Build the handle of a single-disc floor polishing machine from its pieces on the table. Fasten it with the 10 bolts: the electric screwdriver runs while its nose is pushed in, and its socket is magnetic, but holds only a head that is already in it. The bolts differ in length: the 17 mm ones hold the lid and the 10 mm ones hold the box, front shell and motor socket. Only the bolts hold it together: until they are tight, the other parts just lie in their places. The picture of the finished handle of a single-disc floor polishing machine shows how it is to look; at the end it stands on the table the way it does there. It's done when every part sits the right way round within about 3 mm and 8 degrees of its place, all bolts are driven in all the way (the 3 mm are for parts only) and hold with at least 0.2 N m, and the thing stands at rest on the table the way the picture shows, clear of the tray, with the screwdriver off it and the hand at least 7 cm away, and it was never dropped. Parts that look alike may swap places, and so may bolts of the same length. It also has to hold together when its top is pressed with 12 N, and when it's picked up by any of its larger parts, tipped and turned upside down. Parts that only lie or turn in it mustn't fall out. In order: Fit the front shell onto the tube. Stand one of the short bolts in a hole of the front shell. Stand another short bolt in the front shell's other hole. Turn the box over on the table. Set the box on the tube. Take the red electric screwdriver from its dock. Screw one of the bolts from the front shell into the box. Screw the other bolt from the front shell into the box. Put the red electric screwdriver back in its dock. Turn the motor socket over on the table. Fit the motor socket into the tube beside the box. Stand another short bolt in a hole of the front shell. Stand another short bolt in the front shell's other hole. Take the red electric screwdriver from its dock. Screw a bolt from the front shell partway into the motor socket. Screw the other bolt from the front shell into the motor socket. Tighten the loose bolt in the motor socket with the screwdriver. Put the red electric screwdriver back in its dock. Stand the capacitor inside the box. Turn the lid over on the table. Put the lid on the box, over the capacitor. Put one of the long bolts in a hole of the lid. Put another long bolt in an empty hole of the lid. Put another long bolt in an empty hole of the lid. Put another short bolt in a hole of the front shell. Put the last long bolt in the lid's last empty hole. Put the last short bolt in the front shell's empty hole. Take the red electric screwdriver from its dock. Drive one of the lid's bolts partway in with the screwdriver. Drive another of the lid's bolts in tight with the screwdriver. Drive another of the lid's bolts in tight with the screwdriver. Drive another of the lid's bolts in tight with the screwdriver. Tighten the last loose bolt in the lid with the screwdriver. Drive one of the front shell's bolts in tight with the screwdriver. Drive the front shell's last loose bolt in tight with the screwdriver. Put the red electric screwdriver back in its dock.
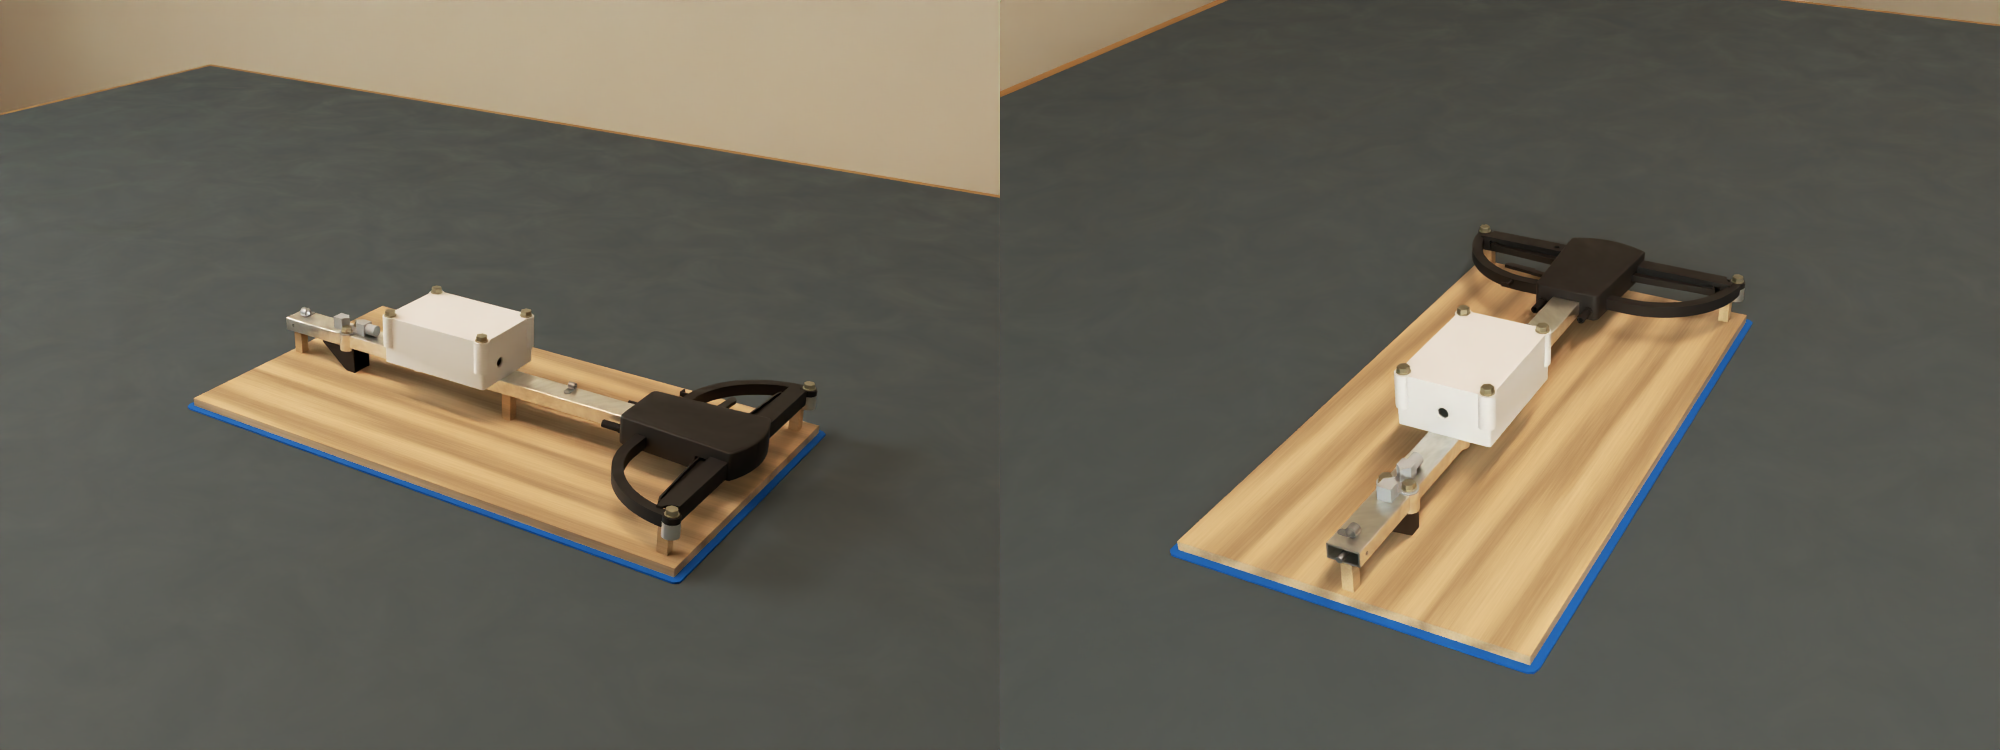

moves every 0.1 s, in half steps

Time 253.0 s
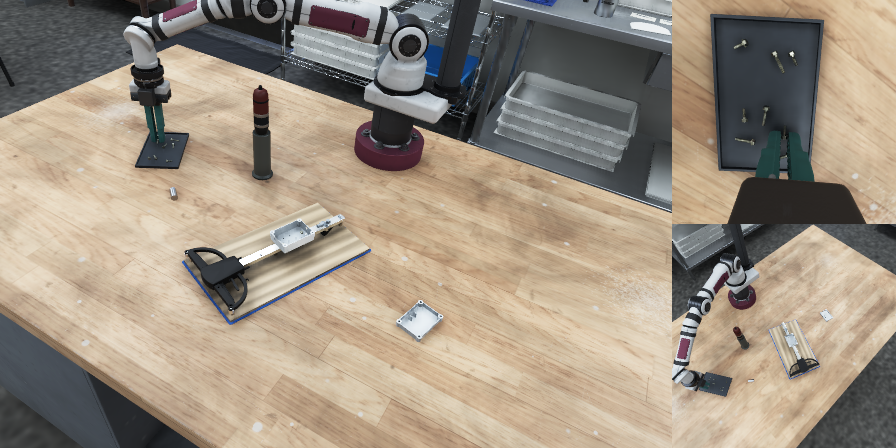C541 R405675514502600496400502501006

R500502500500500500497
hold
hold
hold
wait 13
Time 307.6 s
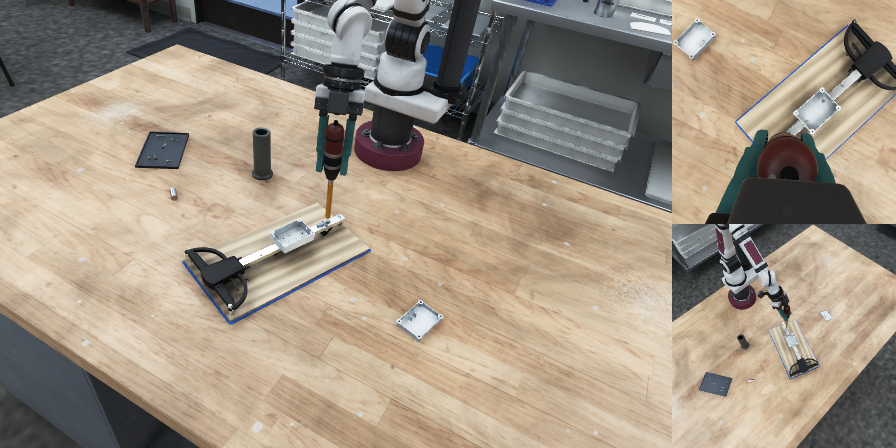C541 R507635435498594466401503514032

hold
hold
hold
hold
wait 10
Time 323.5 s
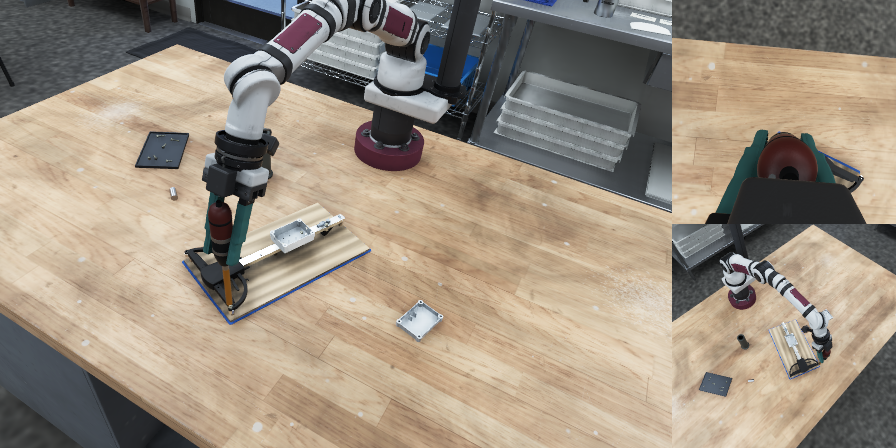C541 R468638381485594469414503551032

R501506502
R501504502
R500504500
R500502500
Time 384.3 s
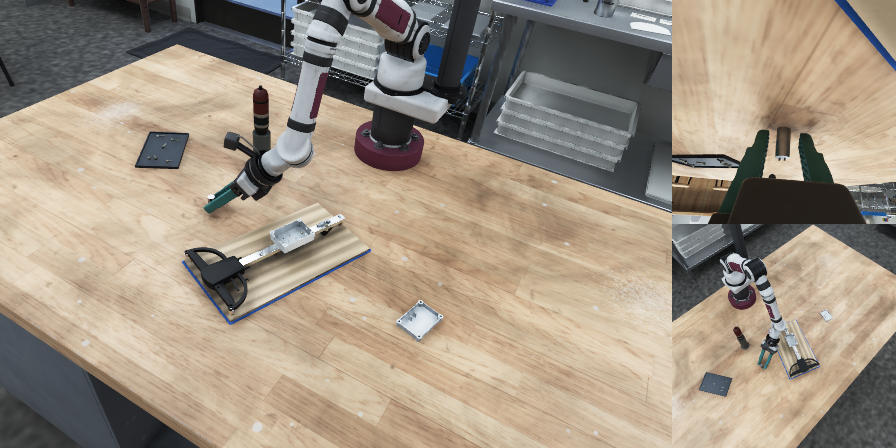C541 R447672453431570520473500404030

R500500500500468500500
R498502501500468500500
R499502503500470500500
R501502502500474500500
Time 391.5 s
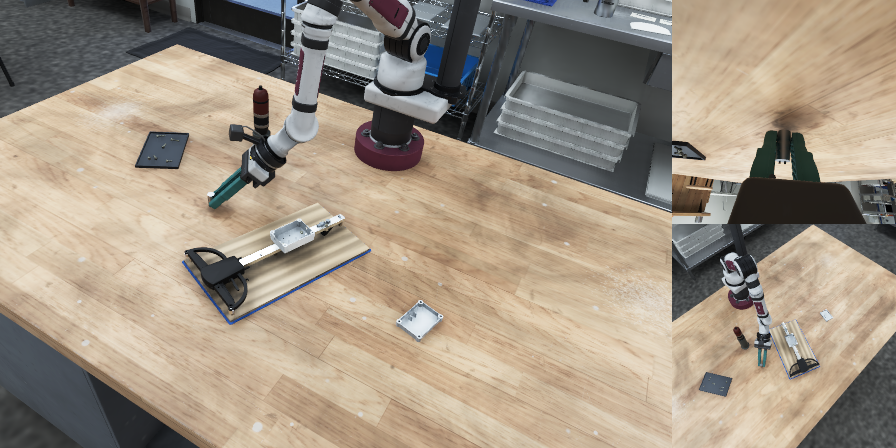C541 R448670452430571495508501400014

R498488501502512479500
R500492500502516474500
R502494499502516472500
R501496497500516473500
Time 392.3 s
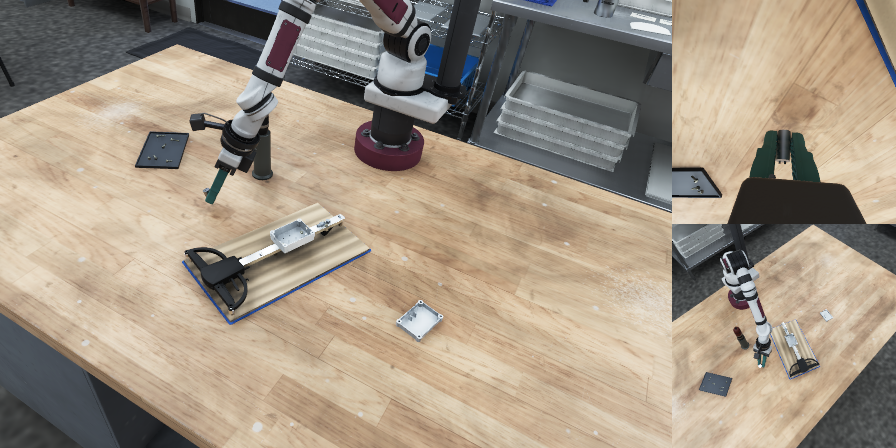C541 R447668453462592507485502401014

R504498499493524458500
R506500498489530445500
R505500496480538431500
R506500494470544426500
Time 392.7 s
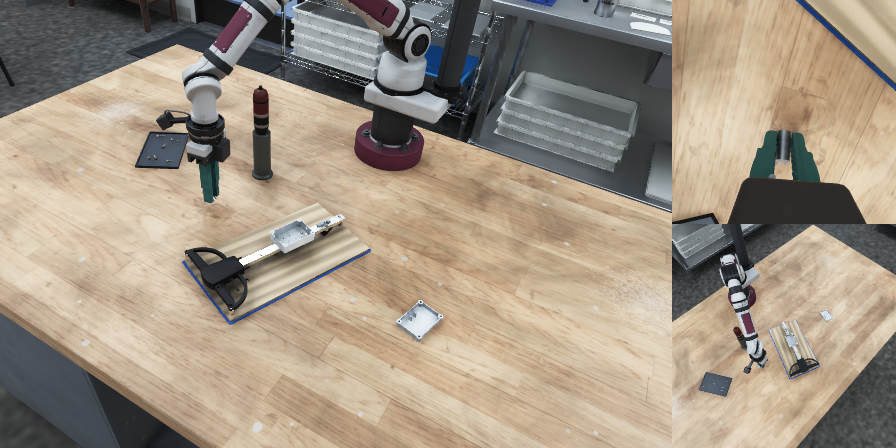C541 R447669453505600501462503407014

R506500492464544427500
R504502494460542433500
R503504497458540440500
R502506499463534451500
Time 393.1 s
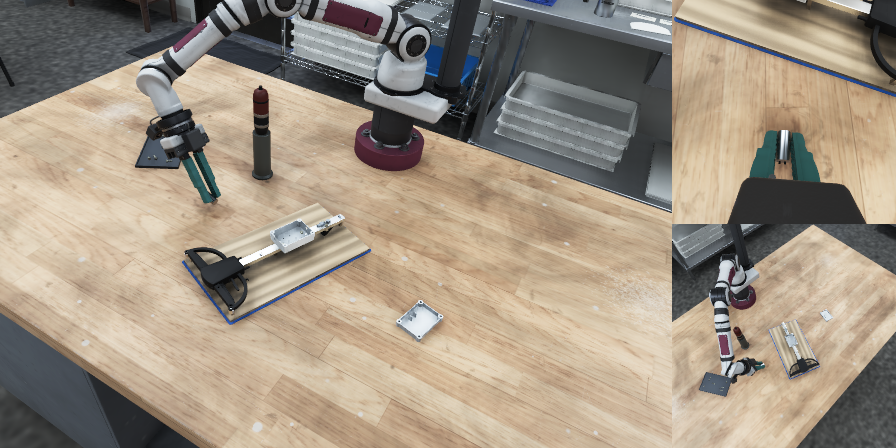C541 R448670452544584468438502422014

R502508499469528464500
R501514502480520477500
R501516502490510488500
R501514502
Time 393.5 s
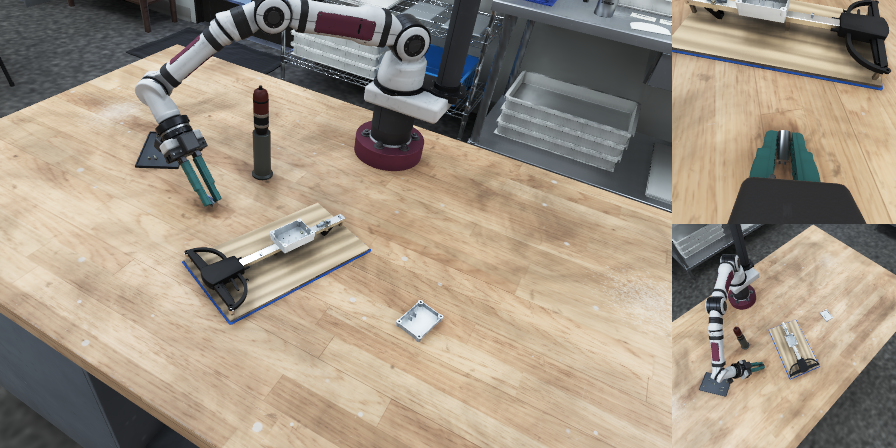C541 R449672452551572452430503429014

R501512502
R500508500500500500500
R500506500
R500504500
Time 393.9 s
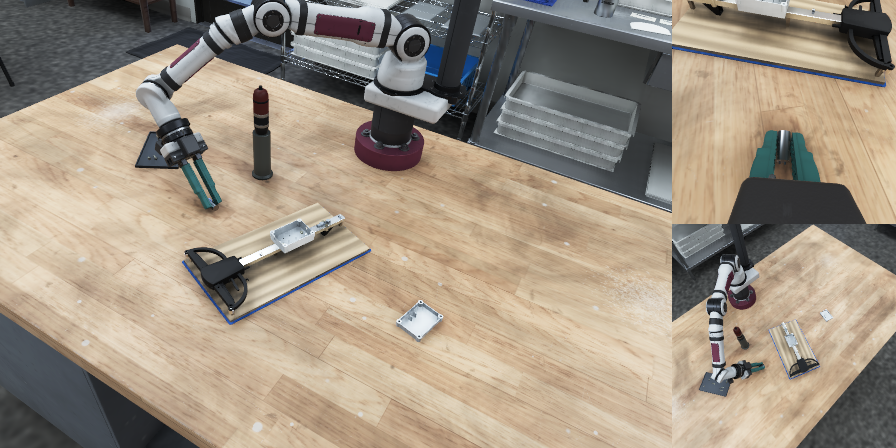C541 R449674452551571452430502429014

hold
R502502499
hold
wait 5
R502502499500500500514
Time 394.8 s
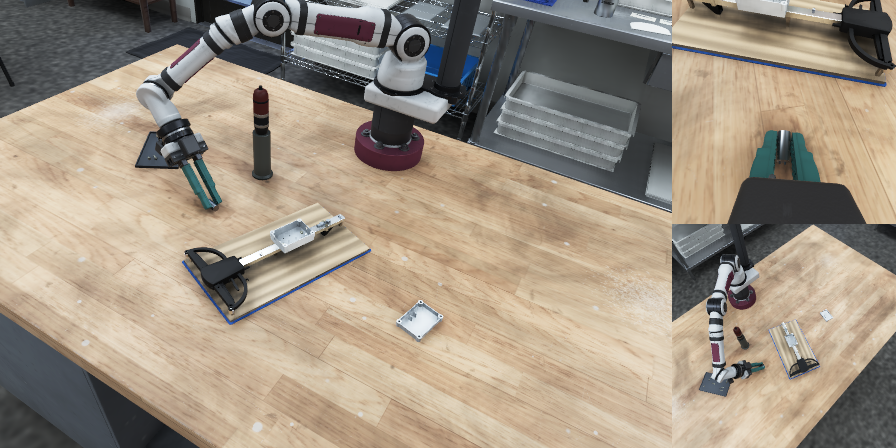C541 R449674452551572452429502429014

R500502500500500500503
R500502500
hold
hold
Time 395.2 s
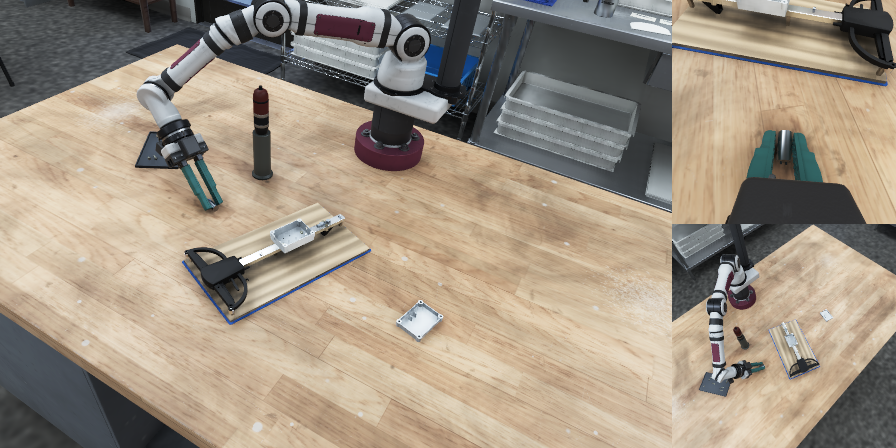C541 R449675452551572452429502429017

hold
R500500500500500500508
hold
hold
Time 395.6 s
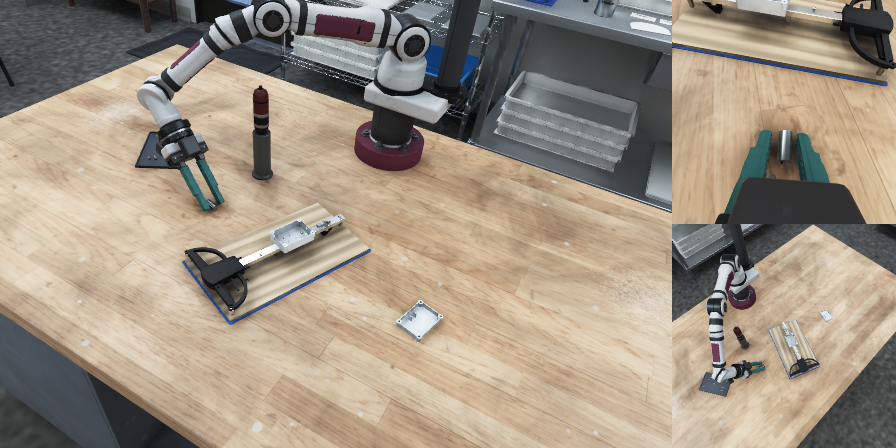C541 R449675452551572452429502429025

hold
hold
hold
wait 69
R500500500500500500505
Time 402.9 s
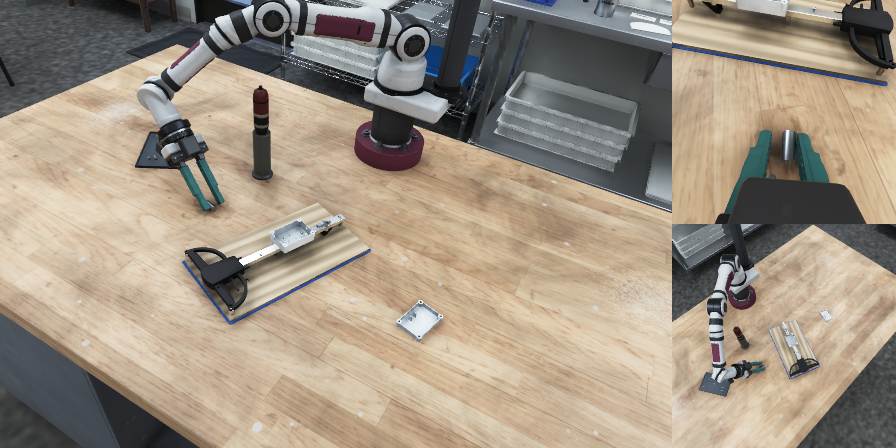C541 R449675452551572452429502429025

R499500498
R497498497
hold
R497496499
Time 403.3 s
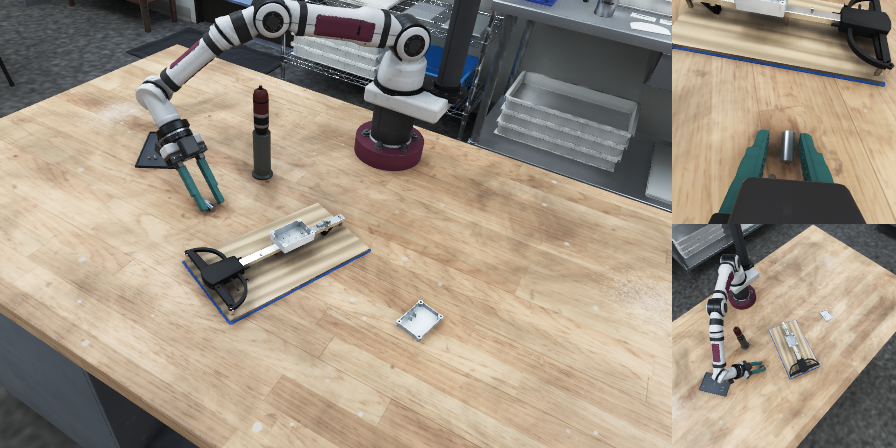C541 R448674452551572452430502429030

R498490501
R498484501
R499482503
R499482503
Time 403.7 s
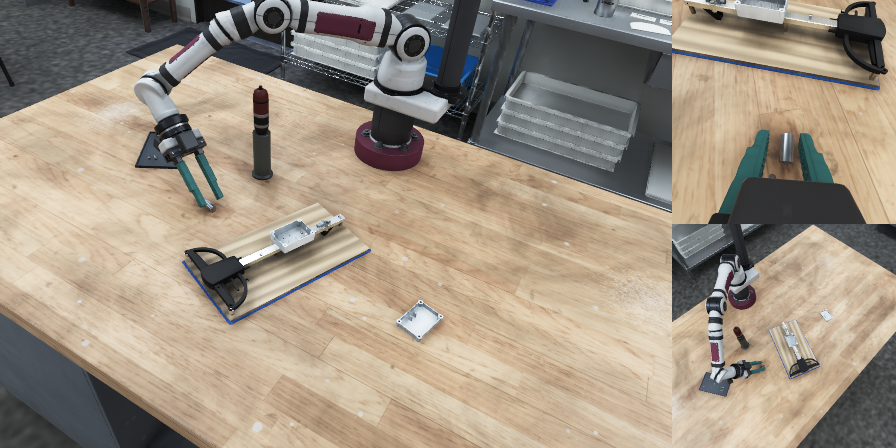C541 R448671452551572452429502429030

R499482503
R499484503502502499514
R498490501506506500500
R498496501515514500500
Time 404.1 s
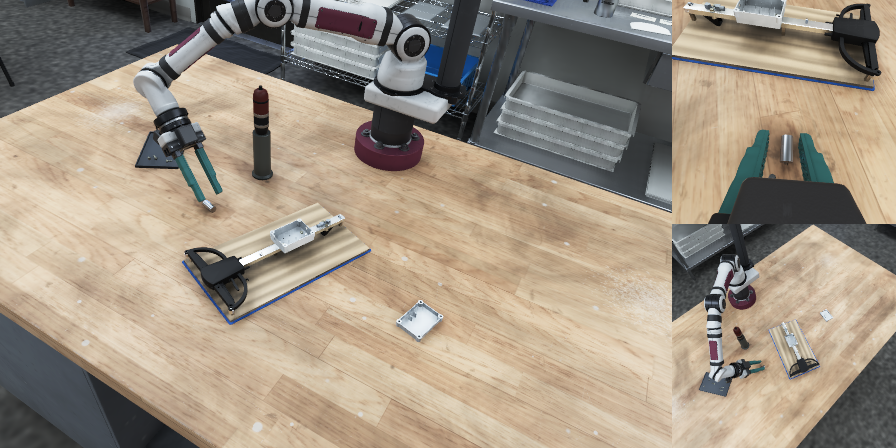C541 R448668452549573453427505432030

R498500501525526498500
R498502501535540499500
R498500501546550500500
R500498500554556499500
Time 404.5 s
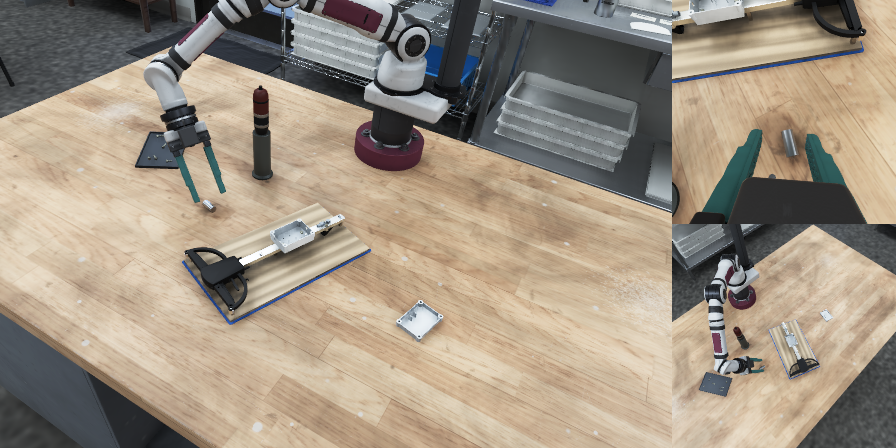C541 R447669453536585462410520460044

R498498501557560501500
R498500501559562500500
R498500501558564498500
R500500500558564498500
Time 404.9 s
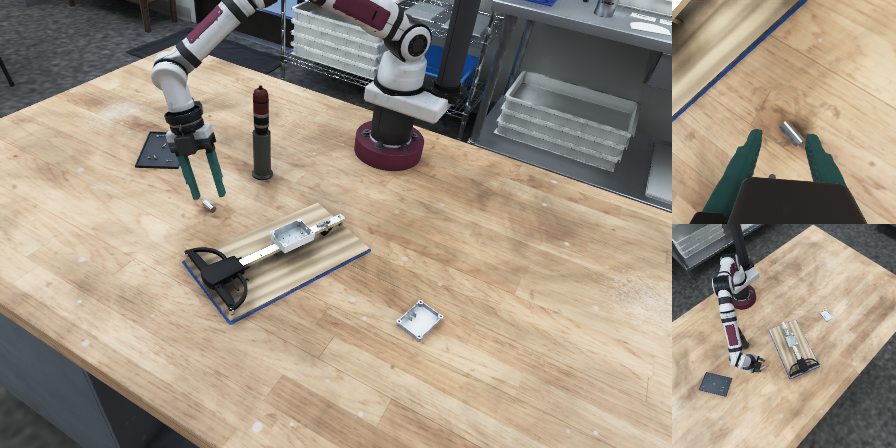C541 R447668454524596486404526513044

R498500501559564500500
R498500501557560501500
R498500501551554501500
R500502500542546499500
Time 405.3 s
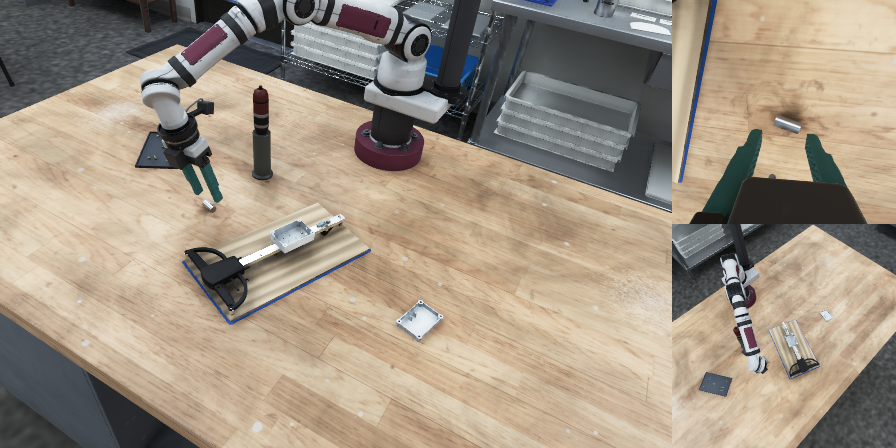C541 R448667455524596514420511559044

R500502500531534498500
R500502500521524500500
R502502499513514500500
R502500499508508499500
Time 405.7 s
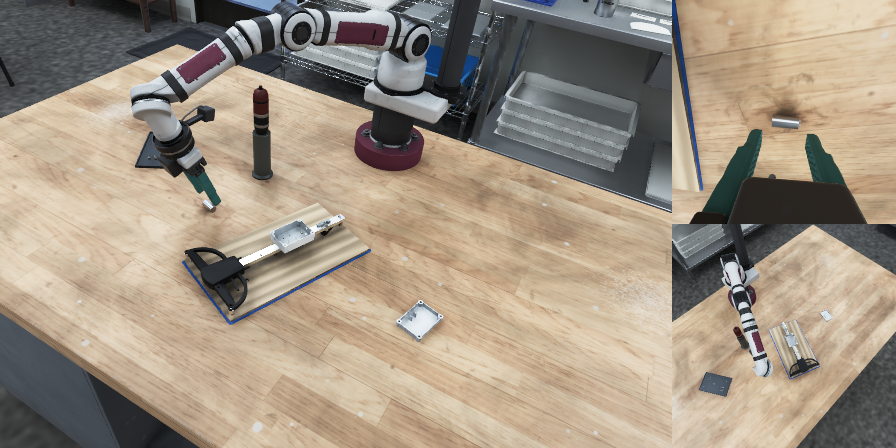C541 R448667455527593524430502572044

R501500502
hold
hold
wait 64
R499502498
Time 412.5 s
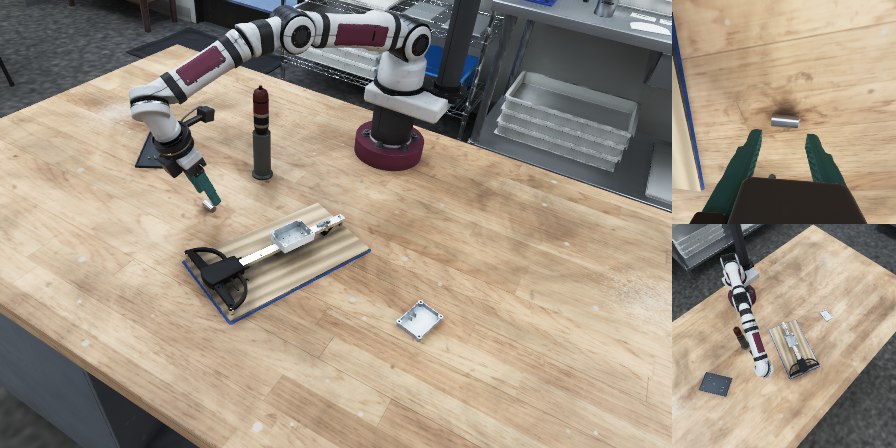C541 R448667455528593524431502572044

hold
R497504499502500499500
R497506499
R499508498501500497500
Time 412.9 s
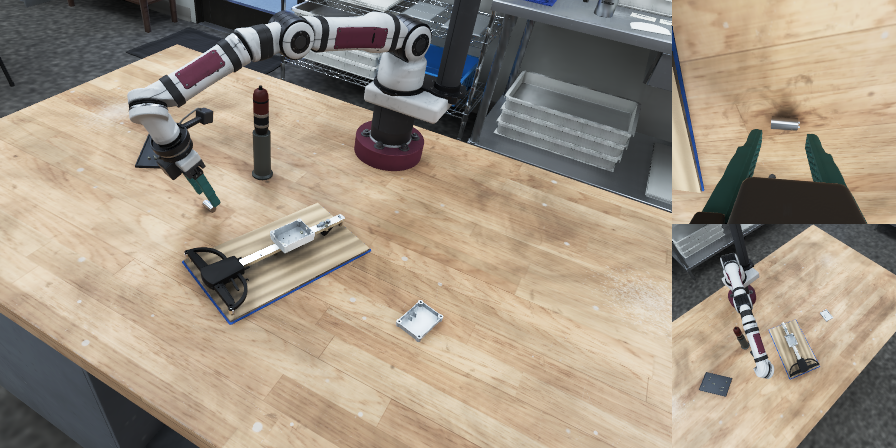C541 R448668455528593525431501572044

R499510498501500497500
R499514498
R500516500
R498514501
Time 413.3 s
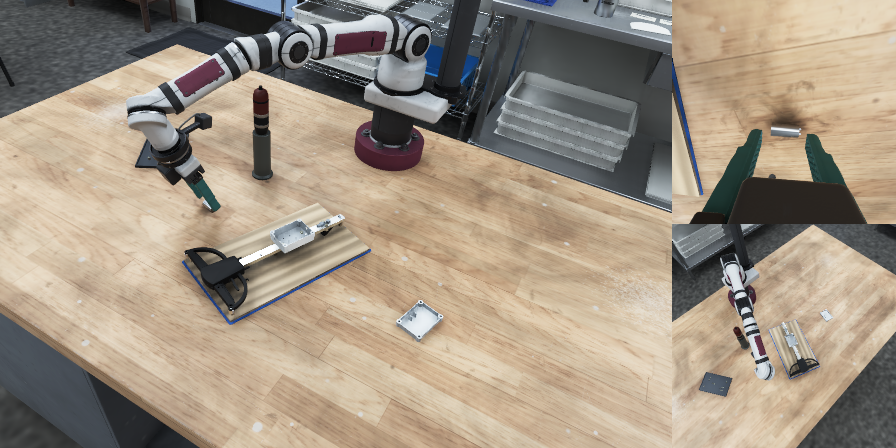C541 R448670455529592526431502572044

R498512501
R500508500
R500506500
hold
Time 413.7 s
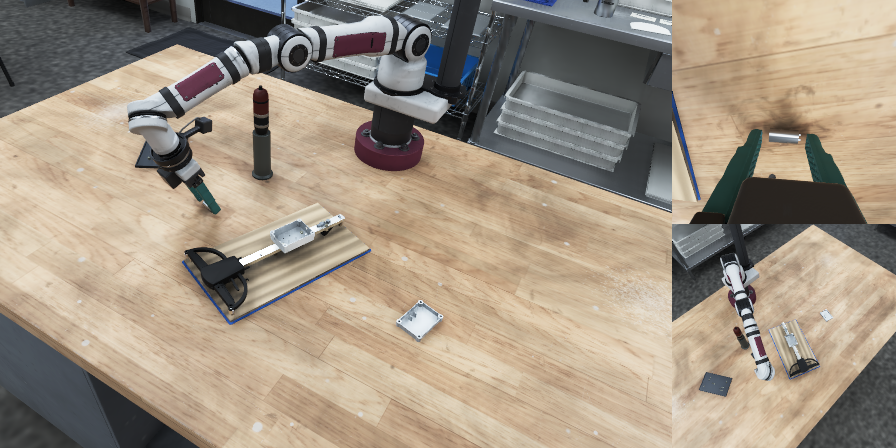C541 R448672455529592526431502572044

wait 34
R500498500
hold
hold
hold
hold
hold
hold
hold
hold
hold
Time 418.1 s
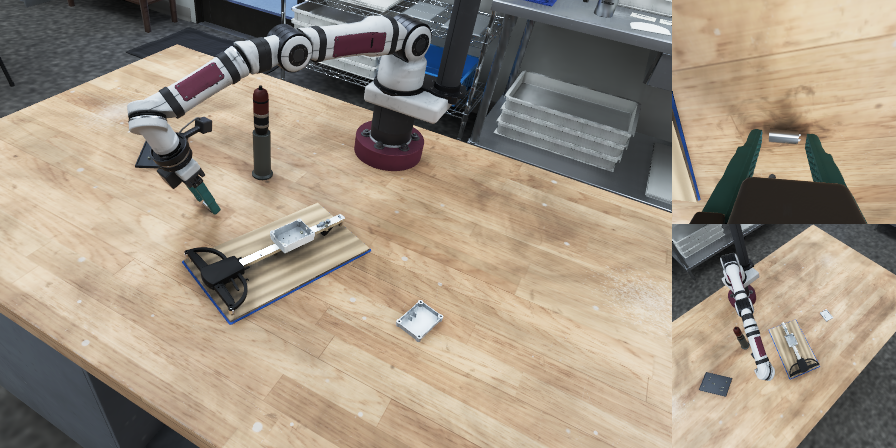C541 R448672455529592526431502572044

R502500499
hold
R502498499
hold
